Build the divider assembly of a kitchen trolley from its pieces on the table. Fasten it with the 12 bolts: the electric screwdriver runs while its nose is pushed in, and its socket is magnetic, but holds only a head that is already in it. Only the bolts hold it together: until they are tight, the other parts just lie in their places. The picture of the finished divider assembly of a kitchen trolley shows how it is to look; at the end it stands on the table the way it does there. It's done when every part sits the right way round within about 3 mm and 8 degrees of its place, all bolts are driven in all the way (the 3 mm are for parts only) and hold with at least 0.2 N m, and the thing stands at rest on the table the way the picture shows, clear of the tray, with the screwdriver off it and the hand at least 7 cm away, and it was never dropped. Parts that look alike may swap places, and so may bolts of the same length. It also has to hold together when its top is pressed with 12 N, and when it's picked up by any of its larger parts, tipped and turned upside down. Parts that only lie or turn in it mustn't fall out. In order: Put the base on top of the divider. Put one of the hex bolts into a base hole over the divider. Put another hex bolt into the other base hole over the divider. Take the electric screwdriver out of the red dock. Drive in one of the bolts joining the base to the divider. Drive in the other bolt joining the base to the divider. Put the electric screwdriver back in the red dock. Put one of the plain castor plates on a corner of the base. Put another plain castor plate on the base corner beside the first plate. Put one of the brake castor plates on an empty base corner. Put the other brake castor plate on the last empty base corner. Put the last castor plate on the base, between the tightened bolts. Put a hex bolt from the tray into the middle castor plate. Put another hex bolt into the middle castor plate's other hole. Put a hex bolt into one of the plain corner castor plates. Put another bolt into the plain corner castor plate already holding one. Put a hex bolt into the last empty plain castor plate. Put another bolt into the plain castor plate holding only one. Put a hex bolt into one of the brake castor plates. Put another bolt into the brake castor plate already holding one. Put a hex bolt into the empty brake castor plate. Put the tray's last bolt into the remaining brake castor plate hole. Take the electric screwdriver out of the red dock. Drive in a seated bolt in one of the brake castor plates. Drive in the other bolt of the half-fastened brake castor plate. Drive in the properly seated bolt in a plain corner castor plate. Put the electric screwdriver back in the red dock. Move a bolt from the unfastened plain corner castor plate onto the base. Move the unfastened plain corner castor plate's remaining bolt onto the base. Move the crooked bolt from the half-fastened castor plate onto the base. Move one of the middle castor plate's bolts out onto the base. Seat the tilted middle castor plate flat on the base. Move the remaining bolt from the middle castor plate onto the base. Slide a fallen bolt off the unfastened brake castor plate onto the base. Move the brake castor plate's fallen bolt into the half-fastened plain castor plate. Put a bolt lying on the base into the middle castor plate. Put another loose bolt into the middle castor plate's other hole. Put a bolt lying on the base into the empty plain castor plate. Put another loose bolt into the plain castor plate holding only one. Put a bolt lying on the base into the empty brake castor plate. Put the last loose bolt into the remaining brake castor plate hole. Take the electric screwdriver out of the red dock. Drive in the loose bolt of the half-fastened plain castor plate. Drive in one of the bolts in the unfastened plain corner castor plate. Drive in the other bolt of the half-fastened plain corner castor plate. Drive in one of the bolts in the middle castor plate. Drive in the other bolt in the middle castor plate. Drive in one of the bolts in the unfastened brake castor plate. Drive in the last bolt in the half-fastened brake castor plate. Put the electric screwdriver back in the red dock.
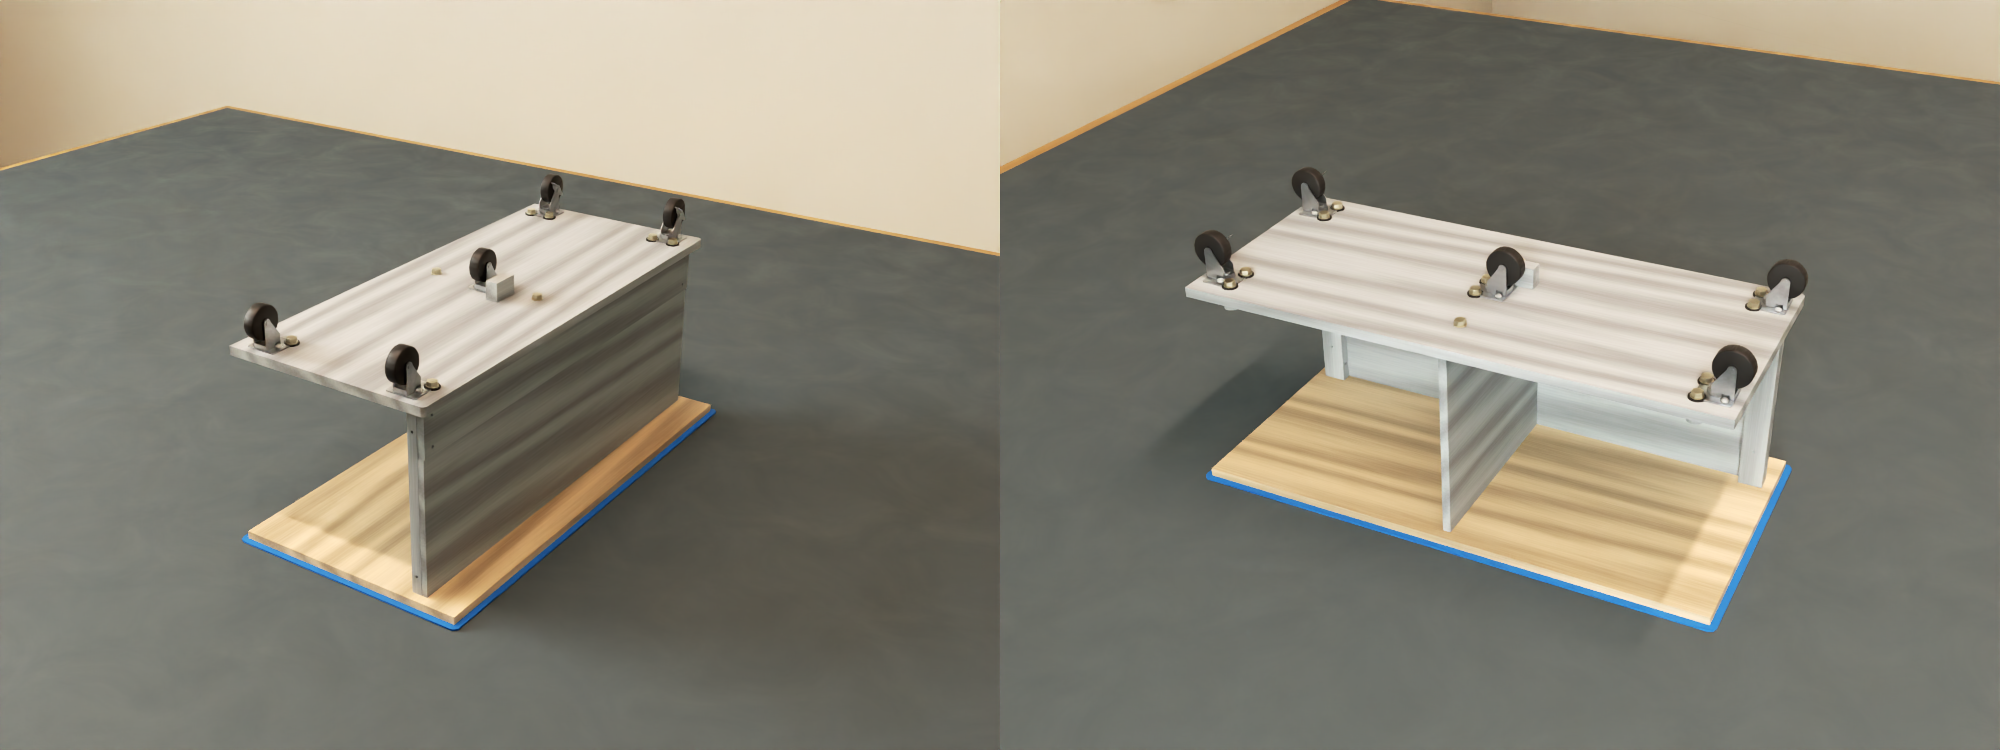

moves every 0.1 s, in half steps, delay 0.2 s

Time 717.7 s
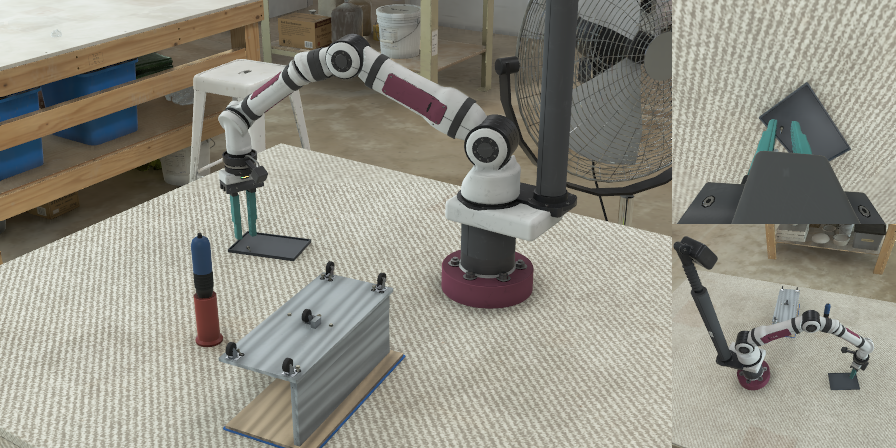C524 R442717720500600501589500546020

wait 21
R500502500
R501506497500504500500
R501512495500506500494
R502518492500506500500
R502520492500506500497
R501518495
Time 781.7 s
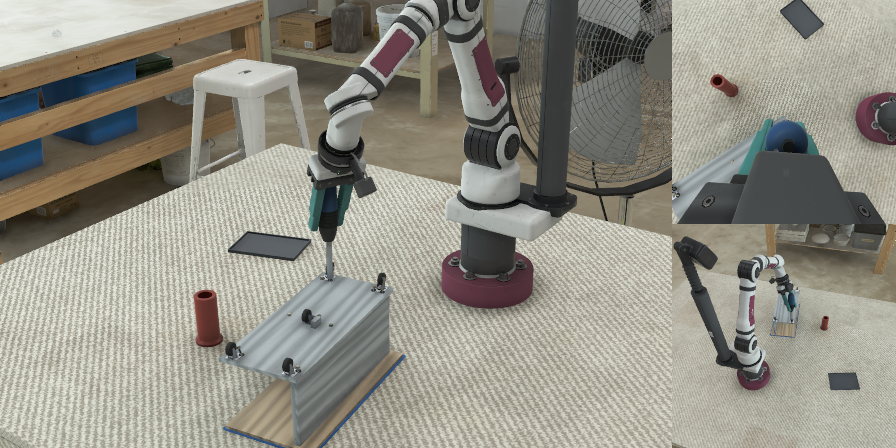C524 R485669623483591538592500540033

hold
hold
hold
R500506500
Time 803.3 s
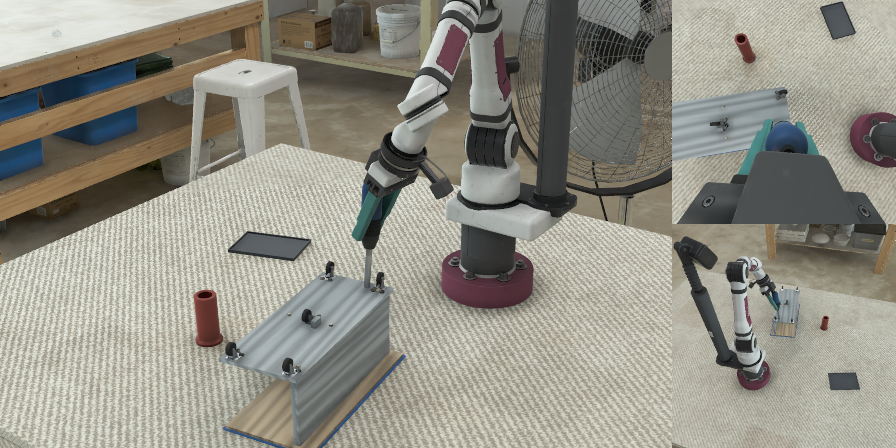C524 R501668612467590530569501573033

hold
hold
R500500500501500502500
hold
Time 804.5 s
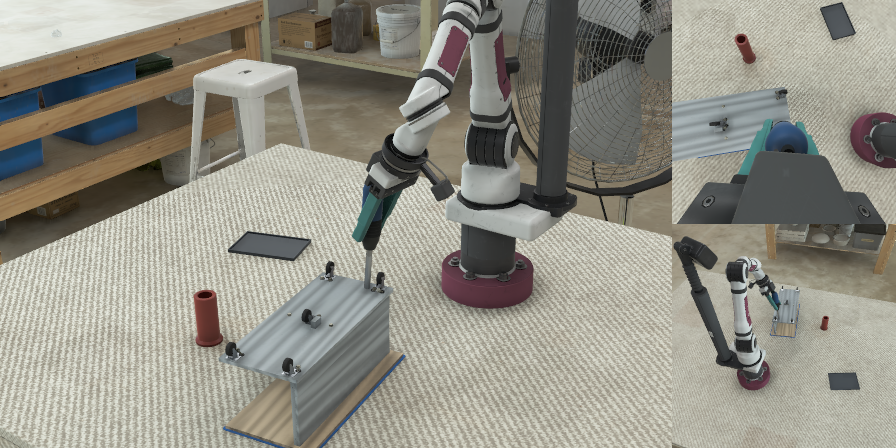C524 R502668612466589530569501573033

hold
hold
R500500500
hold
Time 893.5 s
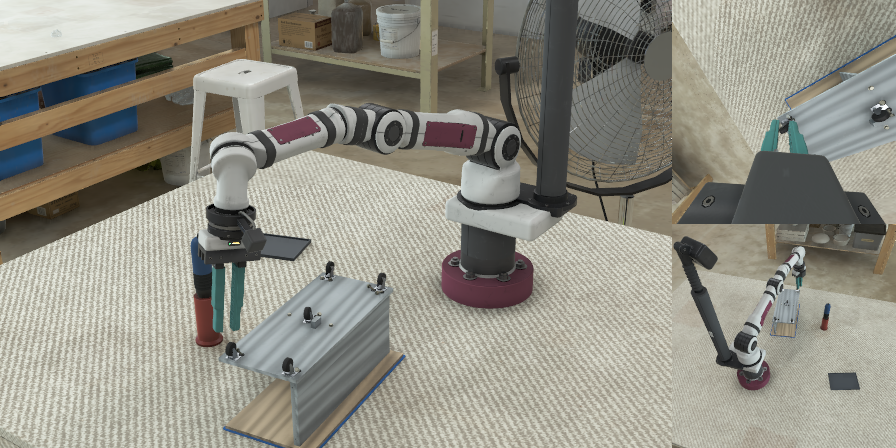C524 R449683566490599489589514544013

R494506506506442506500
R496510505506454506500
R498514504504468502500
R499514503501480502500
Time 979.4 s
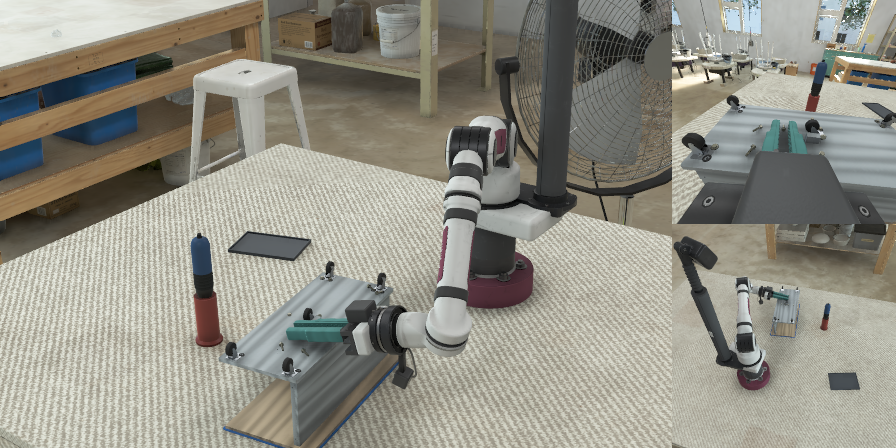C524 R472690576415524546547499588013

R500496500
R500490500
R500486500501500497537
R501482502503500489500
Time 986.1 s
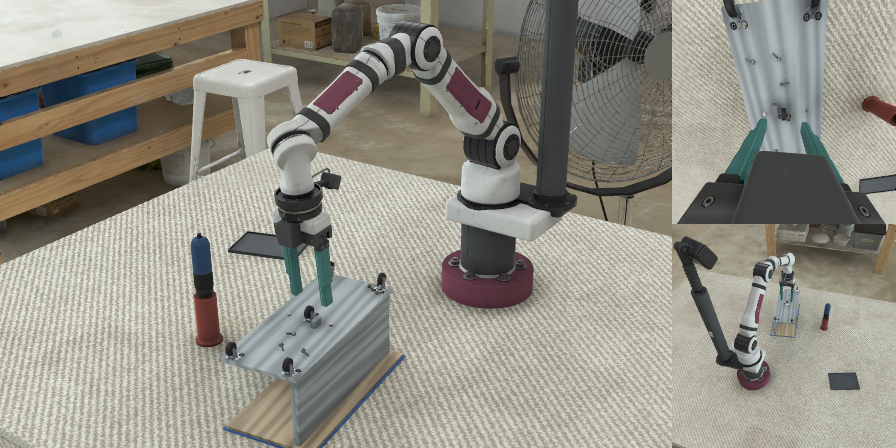C524 R480683587506600507420500560050

R498500501501436502500
R497498499501436502500
R497498499501436502500
R498498501503438501500
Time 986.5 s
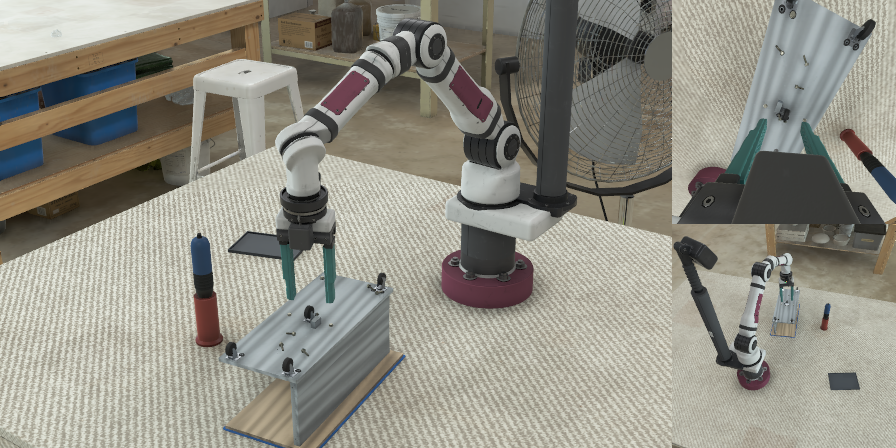C524 R479684587500600509401499517050

R498498501504438502500
R500498500505438501500
R500500500504444500500
R498500501504454500500
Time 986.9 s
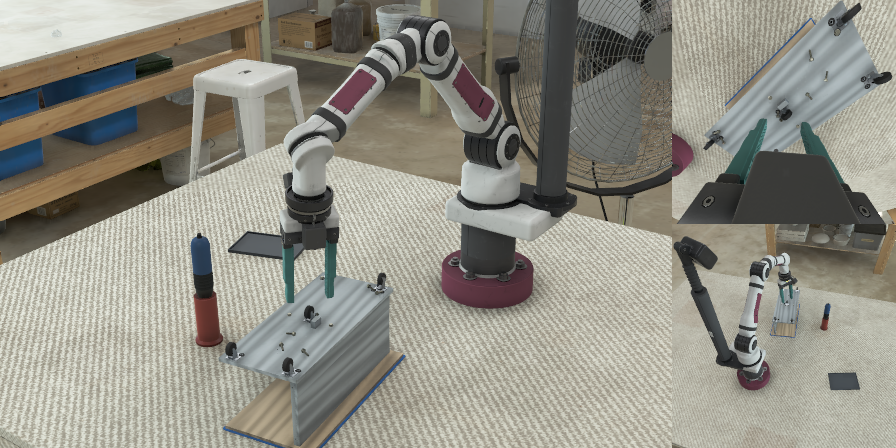C524 R479683587495599510404498471050

R498500501503466501500
R500500500503478501500
R500500500500488500500
R500500500500496500500
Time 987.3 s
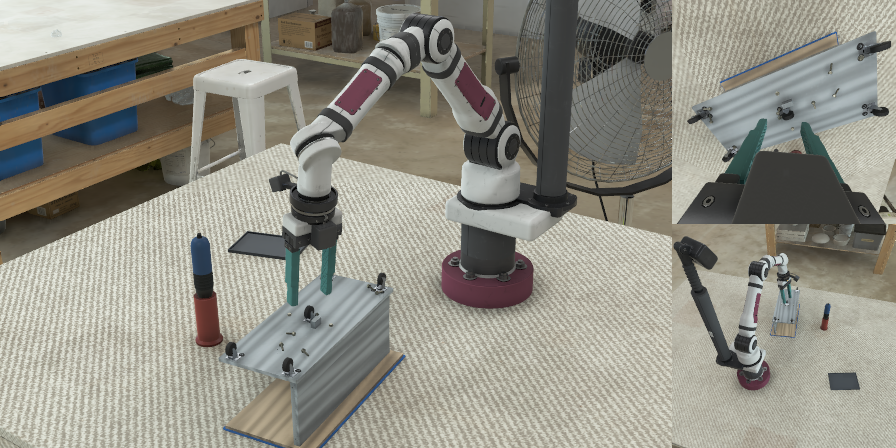C524 R479683587492599511418499443050

hold
hold
hold
hold
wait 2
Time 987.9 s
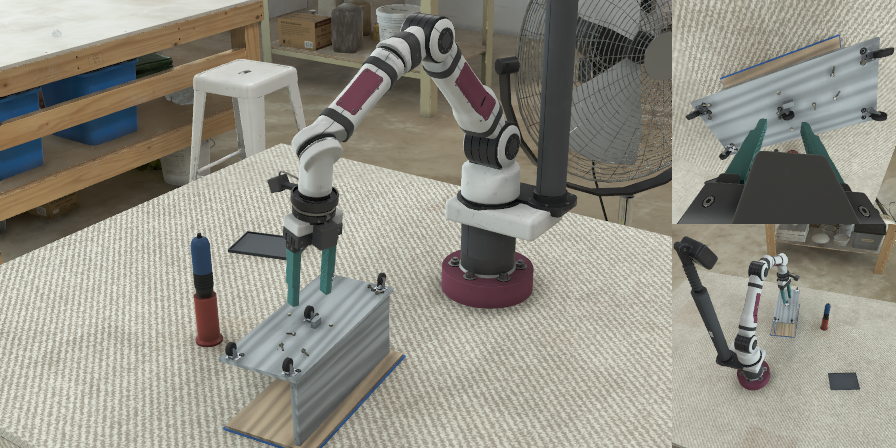C524 R479683587491599511420499440050

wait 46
R500500500500504500461
R500500500498510501500
R500500500497522502500
R500500500495534503500
R500500500492548507500
R500498500491558508500
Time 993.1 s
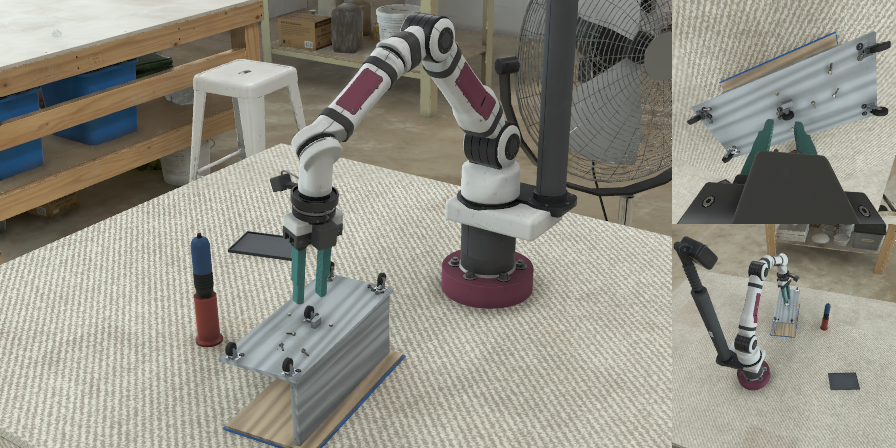C524 R479683587491599510415498447023

R501498502490564506500
R501498502489566504500
R499498503491566505500
R500498504491566505500
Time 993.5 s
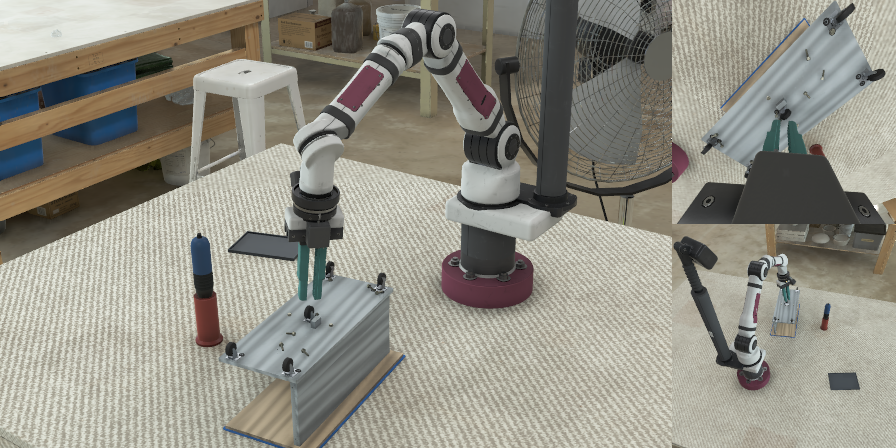C524 R479683587490599507402492485011

R502496503489566504500
R502496503489566504500
R502498503490566503500
R502498503490566503500
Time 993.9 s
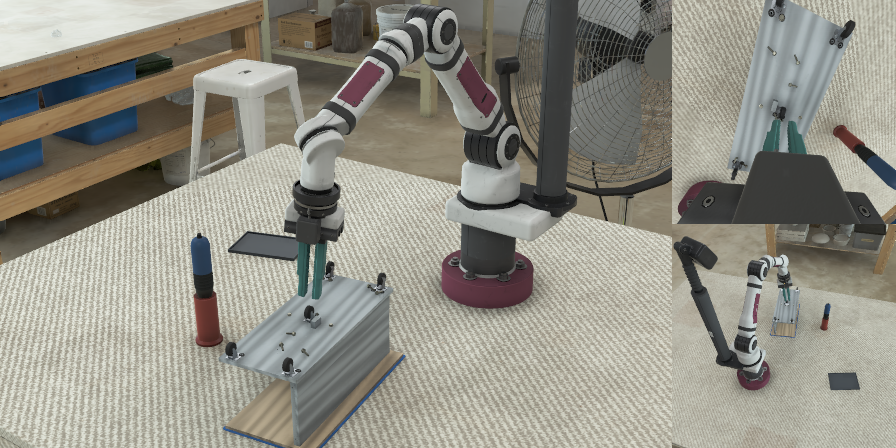C524 R479683588490599504406489533011

R500498504490566503500
R500498504490566503500
R500500504489566502500
R500500504489566502500
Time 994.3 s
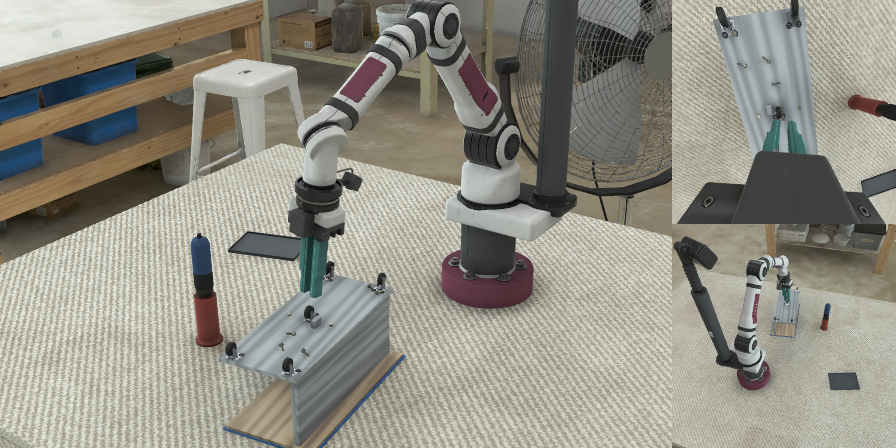C524 R479682589488599502433491574011

R500500504489566502500
R500502504489568502500
R499502503489566502500
R499502503489566502500
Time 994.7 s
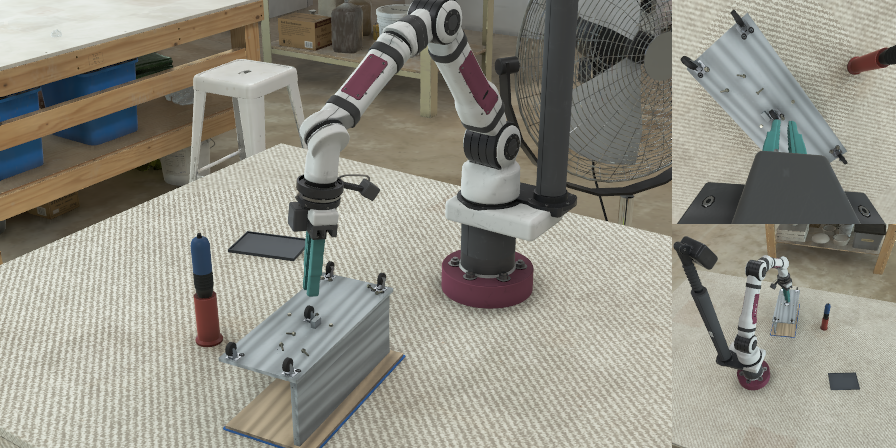C524 R479682590488599500476497597011

R500502504488566503500
R501502506488566503500
R502502503489566502500
R502504503489566502500
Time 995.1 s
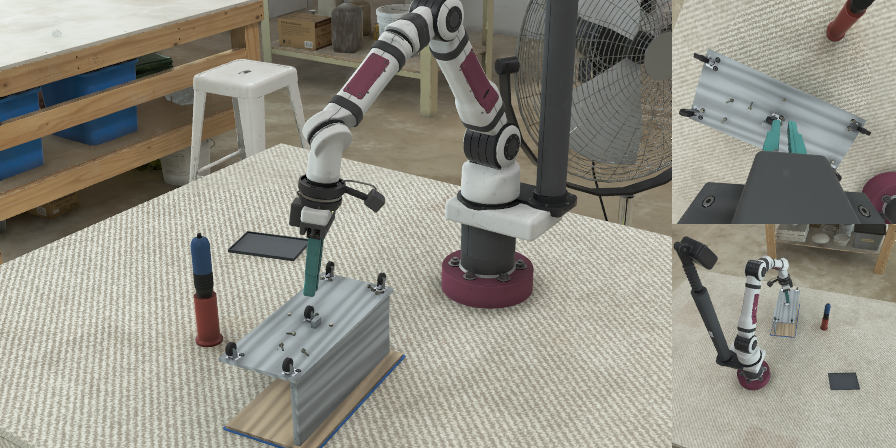C524 R479683591486599498525506597011

R501504506487566501500
R501504506487566501500
R500506504488562500500
R502510503488556500500
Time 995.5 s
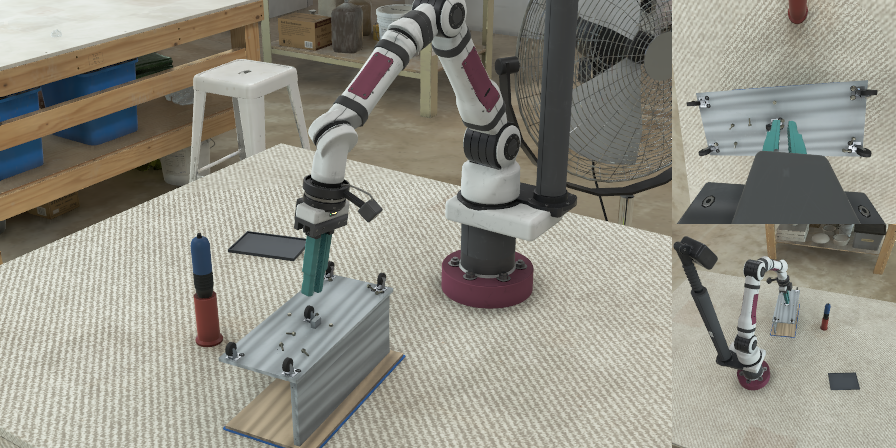C524 R479683592483599496567514573011

R502512503490544499500
R502514503493530500500
R501514502497518499500
R500512500
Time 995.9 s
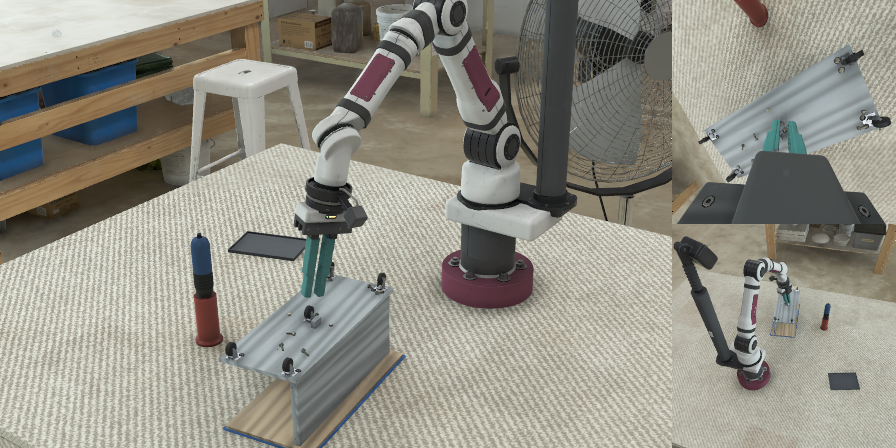C524 R480685593482598495590518539011

R500508500
hold
hold
hold
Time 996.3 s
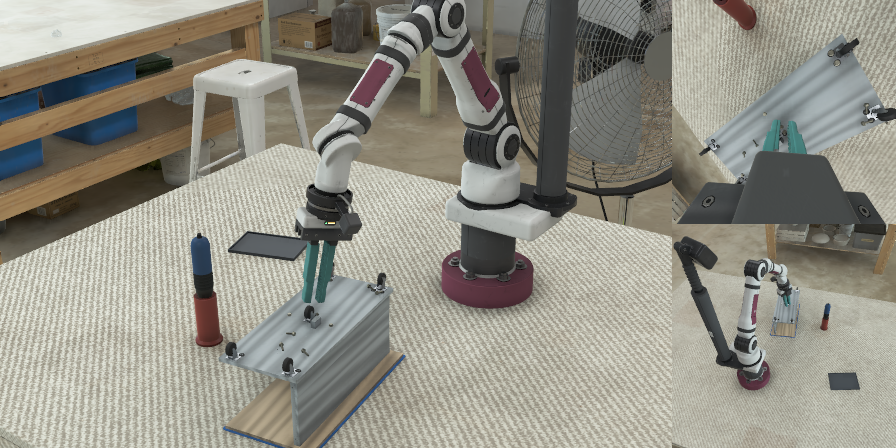C524 R480688594482598495593518532011

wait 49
R500502500
R500504500
R500508500
R502510499
R500510500
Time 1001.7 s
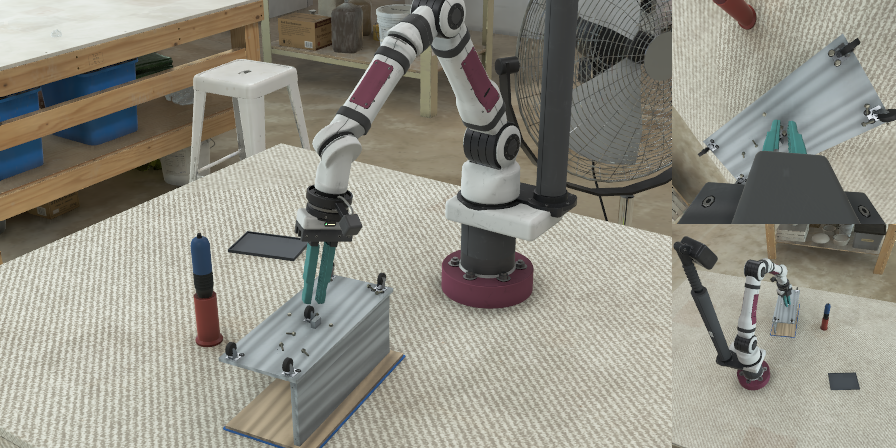C524 R480688594482598495593518532011

R499510498
R497508495
R496506493
R495506496
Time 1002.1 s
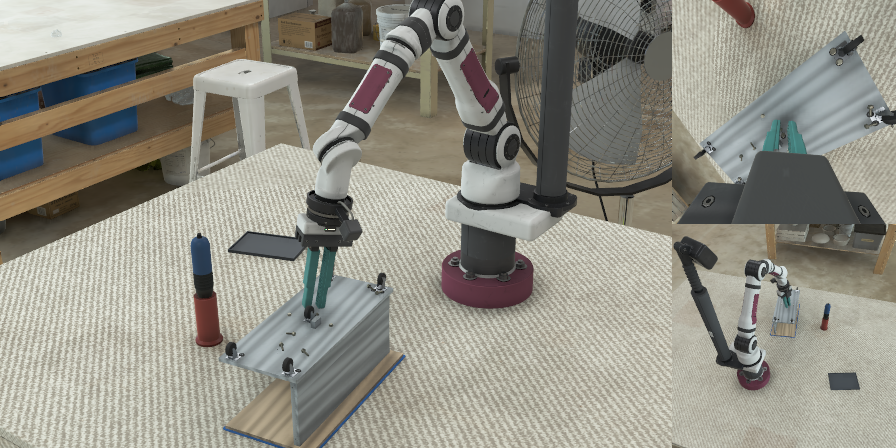C524 R480690593482598495593518532011

R495510496
R495510496
hold
R498506497
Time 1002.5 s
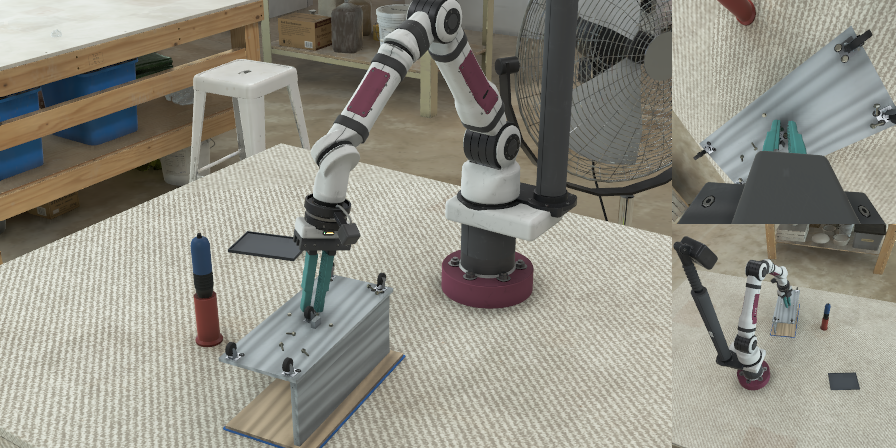C524 R479691592482598495593518532010

hold
hold
hold
hold
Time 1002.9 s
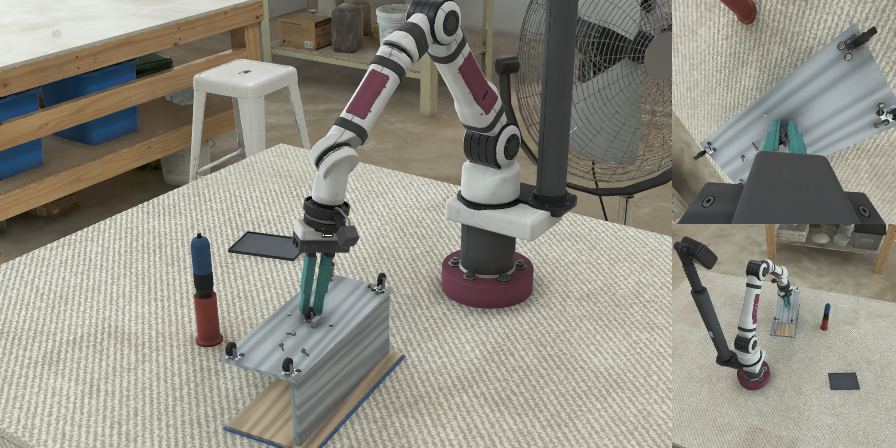C524 R479692592482598495593518532011

hold
hold
hold
hold
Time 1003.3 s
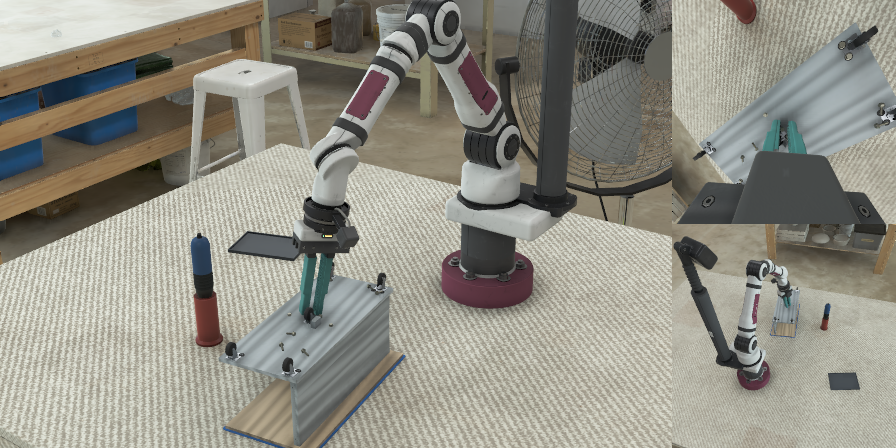C524 R479692592482598495593518532011

R500502500500500500497
hold
hold
R500500500498500501497
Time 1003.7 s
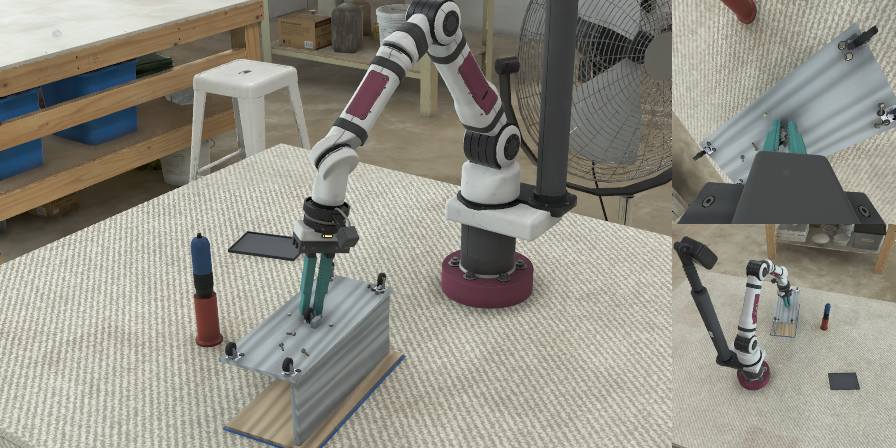C524 R479692592482598495593518532011

hold
R500500500500500500500
R500500500
hold
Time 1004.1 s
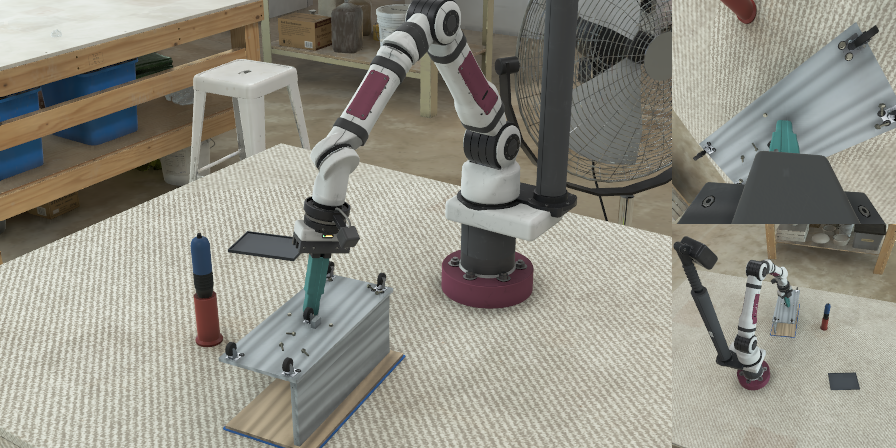C524 R479692592482598495593519532000

hold
hold
hold
hold
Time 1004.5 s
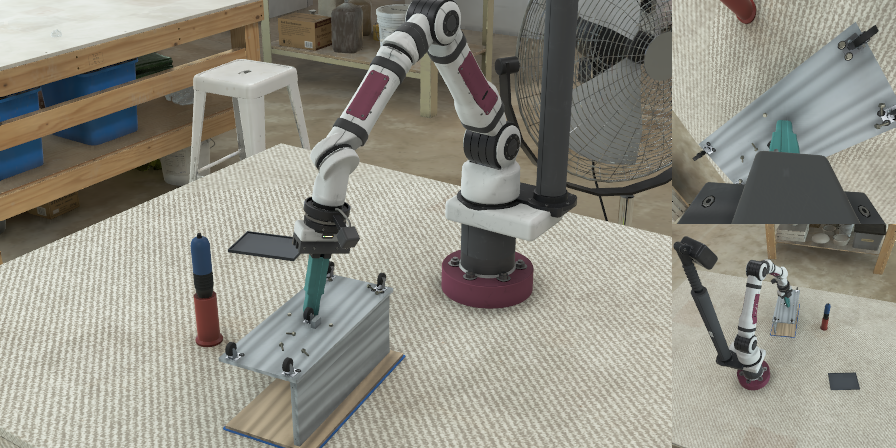C524 R479692592482598495593519532000

hold
hold
hold
hold
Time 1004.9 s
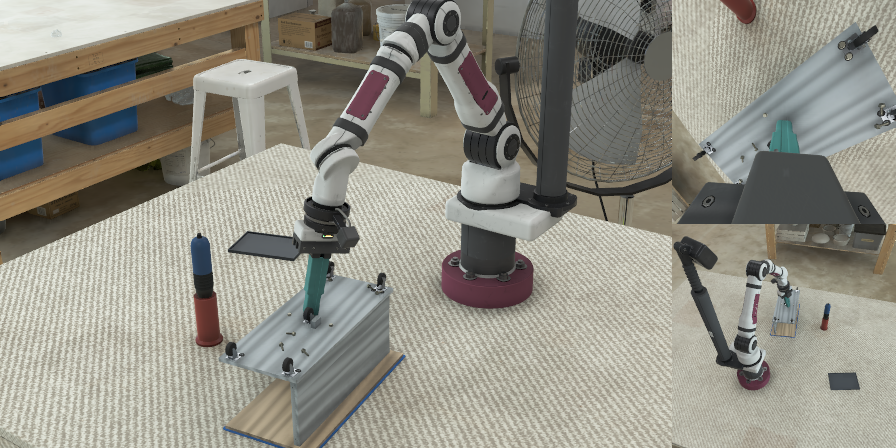C524 R479692592482598495593519532000

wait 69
R499498503
R499494505
R499488505
R499478505500498500500
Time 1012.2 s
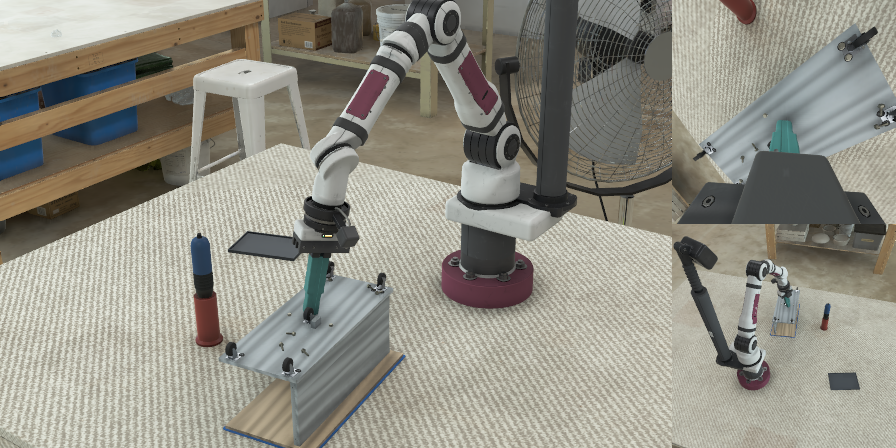C524 R479692592482598495593519532000

R499472505502494499540
R498468504503484498540
R499468503506472499540
R502470499508456498540
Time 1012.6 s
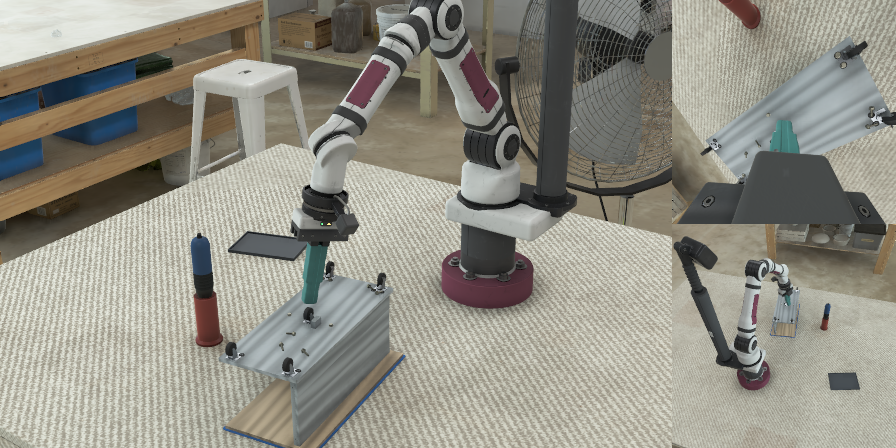C524 R478687593482598495592518535000

R502476496509444495538
R504484495509436492500
R505490493508432491500
R506494490507430489500
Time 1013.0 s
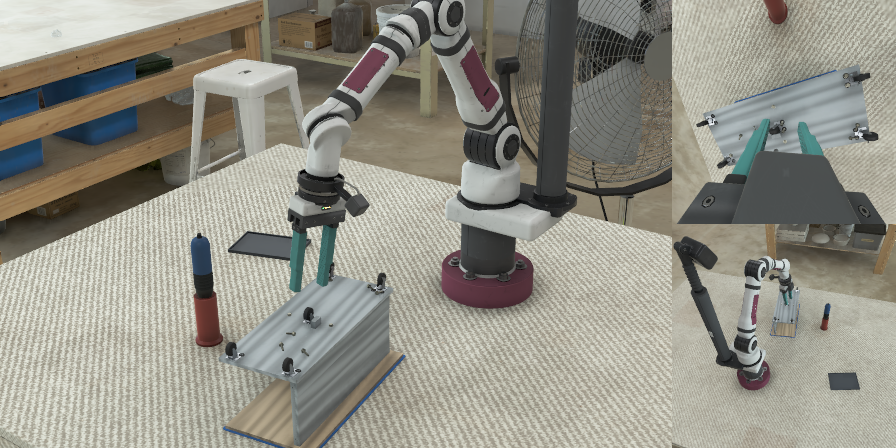C524 R479681593486599495575513565048

R505498488507430489500
R503502489506430487500
R503506489506430487500
R503510489505432485500
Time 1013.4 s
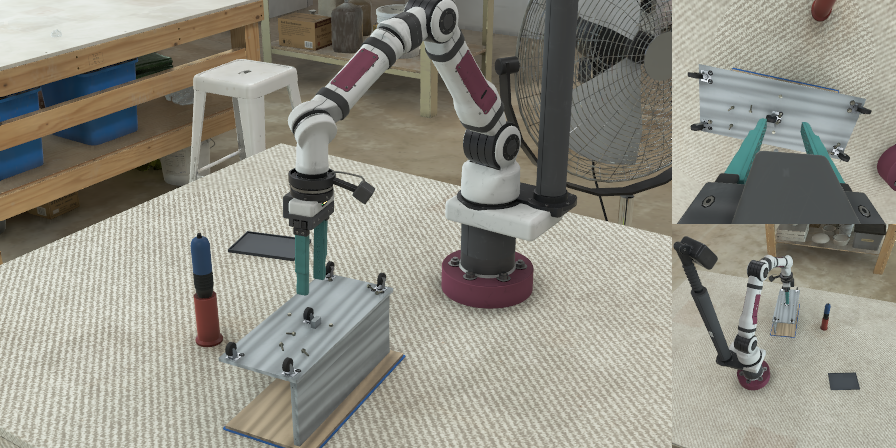C524 R479680591496600497534504594050

R503510489504434486500
R501510490504440486500
R500510493502450487500
R500508496499466491500
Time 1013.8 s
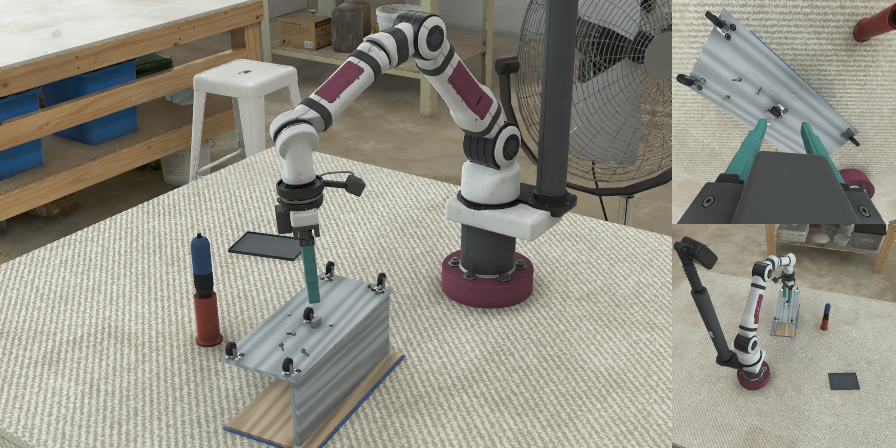C524 R480682588507600502485499599050

R501504497500480496500
R501502497501490497500
hold
hold
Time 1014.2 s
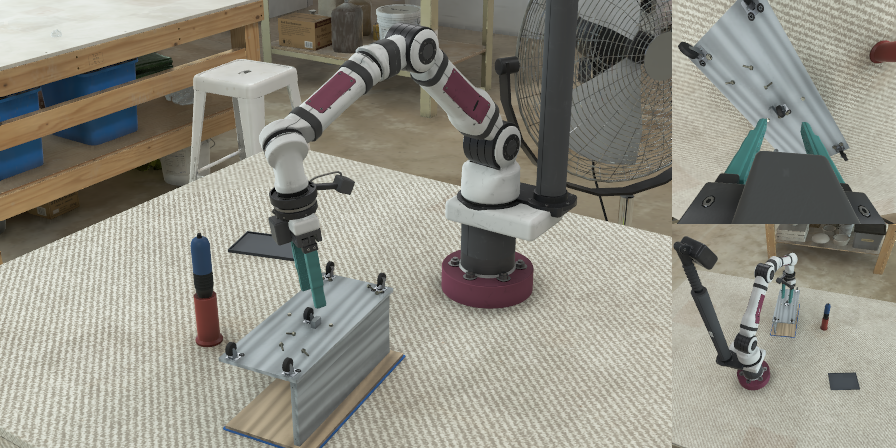C524 R480683587512599505463500593050

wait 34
R500500500500496500500
R498500501498490501500
R498500501498480501500
R501502502498468501500
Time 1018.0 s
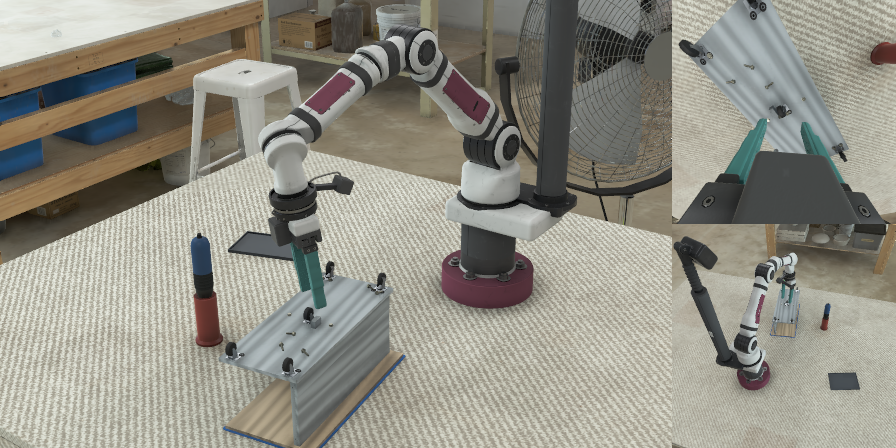C524 R480683587513599506462500592050

R501502502498454504500
R498500501498444504500
R498500501497438502500
R497500502498436501500
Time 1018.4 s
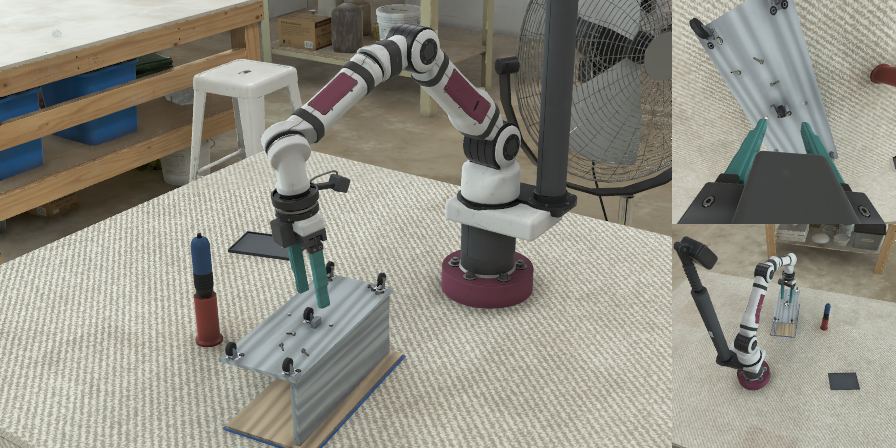C524 R480684587510599507442500581050

R497500502499436503500
R498500501499438503500
R500500500499438503500
R497500499501436502500
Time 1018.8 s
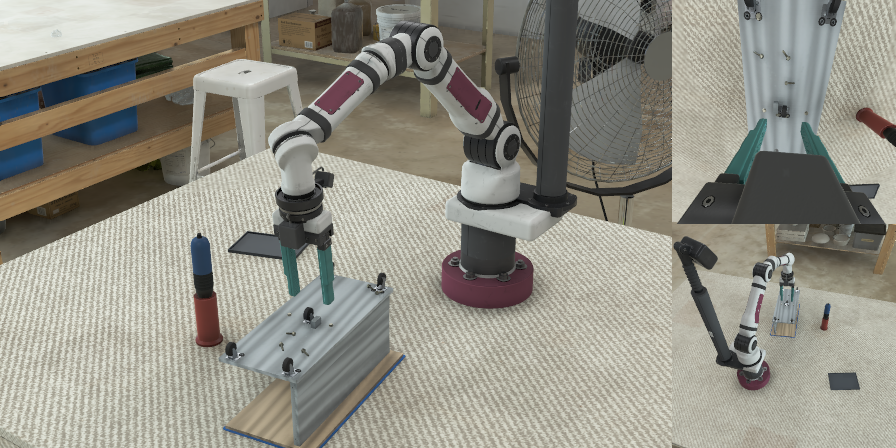C524 R479683587505600508412500547050

R496498500501436502500
R496498500501436502500
R498498501503438501500
R498500501505438501500
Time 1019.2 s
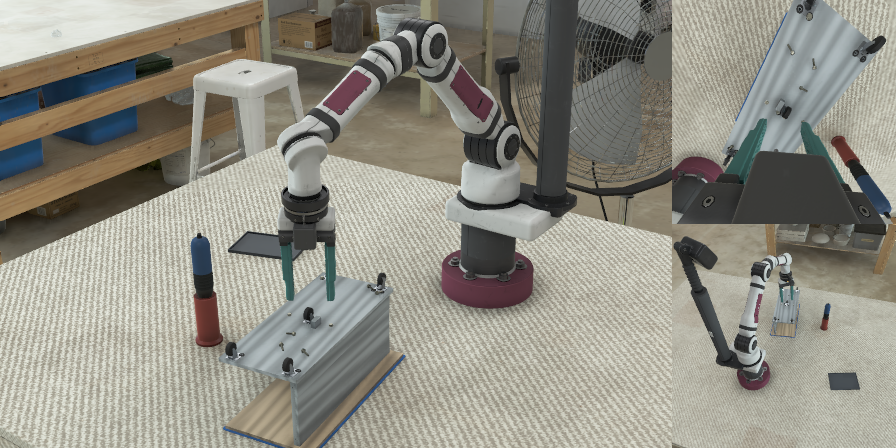C524 R479683587499600510400499502050

R497500499505442501500
R499500498503450501500
R500498500503464501500
R500500500503478501500
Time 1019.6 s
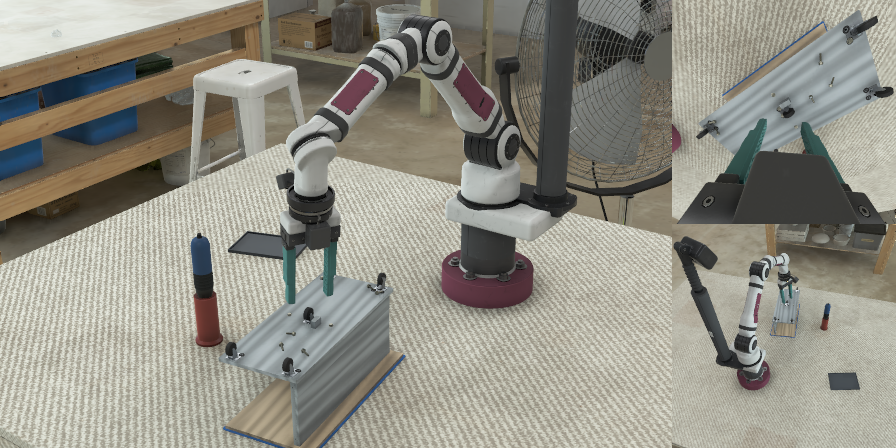C524 R479683587494599511409499458050

R500500500502488499500
hold
hold
R500500500500500500500
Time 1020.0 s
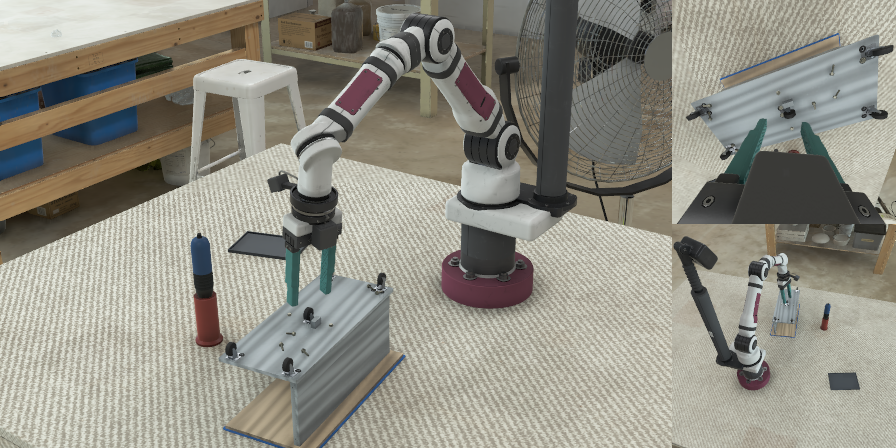C524 R479683587491599511420500441050

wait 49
R500500500500500500497
R500500500498506501500
R501500502498512501500
R499500503497522499497
R499500503497534499500
